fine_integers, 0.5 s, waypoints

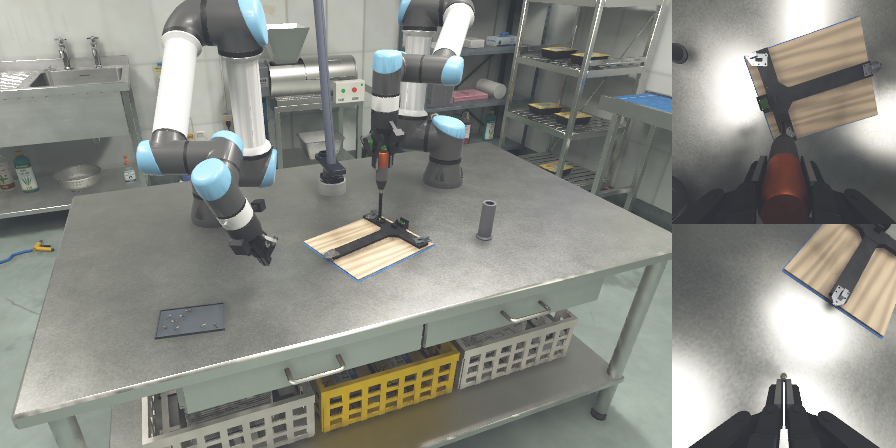R 479 -350 82, -22 37 -90, 62 77 17, 2. L 298 48 216, 0 0 -100, 0 -100 0, 35. Camera 1451 -522 700, -82 31 -48, 35 94 0
47883,-35010,8237,-8792,-26287,-4144,166,29751,4817,21579,-31386,-33,19,3517

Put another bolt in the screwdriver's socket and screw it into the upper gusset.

43985,-27887,8990,-10375,-22404,-5224,0,29745,4824,21478,-31399,-32,-5,28
